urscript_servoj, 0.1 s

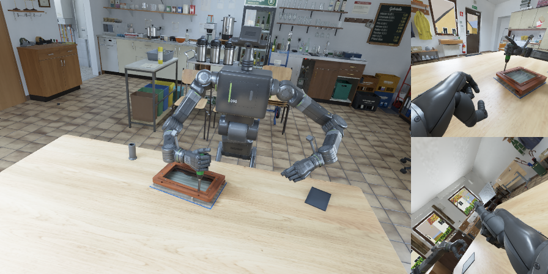R joints 33 26 -30 77 132 -56 -5, 496 -47 232, -38 92 4, 91 37 16, 0, tips 65 95 79, 23 36 64, 6 32 60, -11 30 59, -28 35 68. L joints 0 63 -11 105 119 -43 -21, 394 251 141, -9 -70 -71, -91 35 -24, 9, tips 18 -30 106, 18 -64 108, 6 -43 74, -10 -41 66, -21 -39 59. Torso joints 310. Base. Camera 1392 79 779, -87 -17 -45, -23 97 7
servoj([0.5743, 0.4503, -0.5201, 1.3400, 2.2985, -0.9719, -0.0909]) # right
rq_move(255) # right
set_thumb([0.065, 0.095, 0.079]) # right
set_index([0.023, 0.036, 0.064]) # right
set_middle([0.006, 0.032, 0.060]) # right
set_ring([-0.011, 0.030, 0.059]) # right
set_little([-0.028, 0.035, 0.068]) # right
servoj([-0.0041, 1.1041, -0.2006, 1.8369, 2.0706, -0.7449, -0.3743]) # left
rq_move(230) # left
set_thumb([0.018, -0.030, 0.106]) # left
set_index([0.018, -0.064, 0.108]) # left
set_middle([0.006, -0.043, 0.074]) # left
set_ring([-0.010, -0.041, 0.066]) # left
set_little([-0.021, -0.039, 0.059]) # left
set_torso([0.310])
set_base([0.000, 0.000, 0.0000])

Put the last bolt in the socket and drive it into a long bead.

servoj([0.5650, 0.4409, -0.5167, 1.3298, 2.3062, -0.9732, -0.0946]) # right
set_thumb([0.064, 0.096, 0.080]) # right
set_index([0.023, 0.038, 0.062]) # right
set_middle([0.005, 0.037, 0.056]) # right
set_ring([-0.012, 0.033, 0.055]) # right
set_little([-0.027, 0.036, 0.064]) # right
servoj([-0.0028, 1.1043, -0.2010, 1.8368, 2.0704, -0.7453, -0.3733]) # left
set_thumb([0.018, -0.029, 0.106]) # left
set_index([0.018, -0.065, 0.108]) # left
set_middle([0.006, -0.043, 0.075]) # left
set_little([-0.021, -0.039, 0.060]) # left
set_base([0.000, 0.000, -0.0002])
